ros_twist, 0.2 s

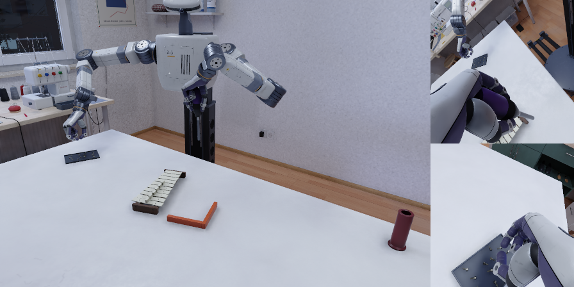R 501 -336 86, 7 31 -95, 97 -24 0, 0, tips 17 36 106, 18 58 108, 6 44 74, -10 40 66, -21 39 60. L 444 233 291, 1 5 -100, 26 96 5, 28, tips 16 -22 124, 24 -65 125, 7 -64 125, -10 -43 56, -22 -41 51. Base. Camera 1510 713 617, -87 -33 -38, -36 93 1

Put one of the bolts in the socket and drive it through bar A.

right_twist: {linear: {x: -0.001, y: -0.089, z: -0.066}, angular: {x: 0.01, y: 0.00, z: -0.71}}
right_gripper: {position: 0.000}
right_thumb: {thumb_x: 0.000, thumb_y: 0.000, thumb_z: 0.000}
right_index: {index_x: 0.000, index_y: 0.000, index_z: 0.000}
right_middle: {middle_x: 0.000, middle_y: 0.000, middle_z: 0.000}
right_ring: {ring_x: 0.000, ring_y: 0.000, ring_z: 0.000}
right_little: {little_x: 0.000, little_y: 0.000, little_z: 0.000}
left_twist: {linear: {x: 0.000, y: 0.000, z: 0.000}, angular: {x: 0.00, y: 0.00, z: 0.00}}
left_gripper: {position: 0.013}
left_thumb: {thumb_x: 0.000, thumb_y: 0.000, thumb_z: 0.000}
left_index: {index_x: 0.000, index_y: 0.000, index_z: 0.000}
left_middle: {middle_x: 0.000, middle_y: 0.000, middle_z: 0.000}
left_ring: {ring_x: 0.000, ring_y: 0.000, ring_z: 0.000}
left_little: {little_x: 0.000, little_y: 0.000, little_z: 0.000}
cmd_vel: {linear: {x: 0.000, y: 0.000}, angular: {z: 0.00}}
